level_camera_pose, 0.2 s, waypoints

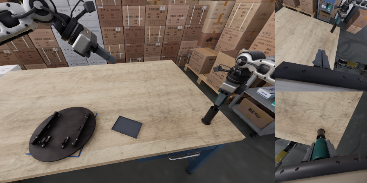R 400 373 373, -1 100 1, 79 1 62, 36. L -94 164 378, 68 70 21, 29 0 -96, 0. Base. Head 11 40. Camera 543, 0 64 77, 100 0 0
R600593343499600501579501562036 L476541344568570521529500404000 B500500500 E500500

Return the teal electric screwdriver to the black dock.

R600598343500600501579500562026 L476541344568570521529500404005
